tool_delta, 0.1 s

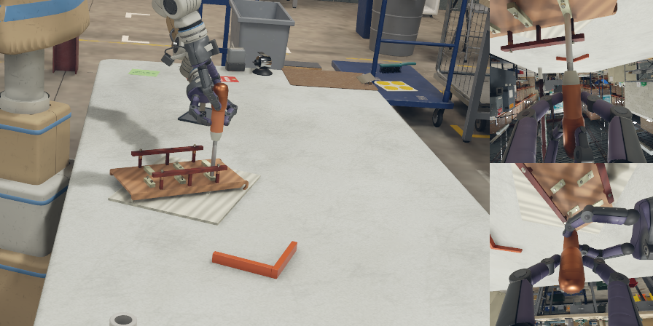R -10 521 1719, 42 91 -3, 13 -3 99, 29, tips 0 -23 145, 0 22 145. L -11 570 1725, 28 31 -91, 96 0 29, 23, tips 0 21 145, 0 -19 146. Base. Camera 739, 3 36 93, 100 -9 0

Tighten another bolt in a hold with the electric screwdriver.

R500500500500500500485t500523491i500467485 L499501500500500500486t500493498i500511496 B500500500
